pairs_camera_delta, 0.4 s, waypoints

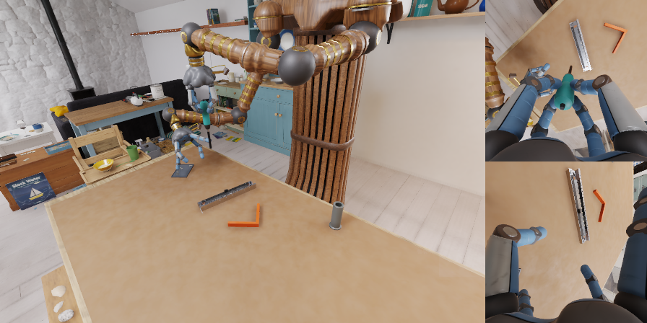R -263 -20 1279, 50 86 -13, -52 17 -84, 105, tips 0 -63 179, 146 0 157, 0 61 179, -146 0 158. L -163 -228 1019, 6 81 59, 83 28 -49, 29, tips 0 24 178, 25 0 180, 2 -25 179, -23 -1 175. Base. Camera 737, -7 -87 -49

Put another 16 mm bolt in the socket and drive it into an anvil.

R: position x=-38 y=+4 z=+25 rotation rx=+1.7 ry=-22.3 rz=+8.0 grip=-34 thumb thumb_x=+0 thumb_y=+20 thumb_z=-3 index index_x=-2 index_y=+0 index_z=+2 middle middle_x=+0 middle_y=-23 middle_z=-4 ring ring_x=+2 ring_y=+0 ring_z=+1 | L: position x=-31 y=-46 z=-15 rotation rx=+0.1 ry=-0.2 rz=+0.2 grip=-15 thumb thumb_x=+2 thumb_y=-30 thumb_z=-20 index index_x=-43 index_y=-1 index_z=-31 middle middle_x=-3 middle_y=+44 middle_z=-32 ring ring_x=+40 ring_y=+2 ring_z=-30 | base forward=+0 left=+0 turn_left=+0.0
